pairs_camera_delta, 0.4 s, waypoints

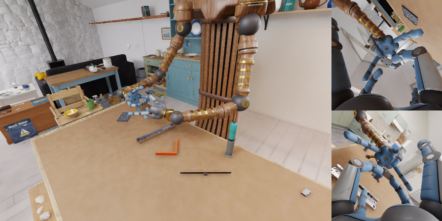R -152 -50 1130, 71 31 -63, -70 39 -59, 33, tips 0 -27 163, 116 0 177, 0 25 164, -116 0 177. L -135 -42 1115, -71 -30 64, 7 87 49, 41, tips 0 30 163, 145 0 158, 0 -30 163, -146 0 157. Base. Camera 737, -7 -87 -49

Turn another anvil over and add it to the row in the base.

R: position x=+10 y=+20 z=+25 rotation rx=+13.9 ry=-5.6 rz=+9.1 grip=-15 thumb thumb_x=+0 thumb_y=+11 thumb_z=-7 index index_x=+0 index_y=+0 index_z=+0 middle middle_x=+0 middle_y=-16 middle_z=-11 ring ring_x=+0 ring_y=+0 ring_z=+0 | L: position x=+52 y=+25 z=-48 rotation rx=-0.4 ry=+2.1 rz=-4.1 grip=+7 thumb thumb_x=+0 thumb_y=+4 thumb_z=+0 index index_x=+0 index_y=+0 index_z=+1 middle middle_x=+0 middle_y=-4 middle_z=+0 ring ring_x=-1 ring_y=+0 ring_z=-1 | base forward=+0 left=+0 turn_left=+0.0
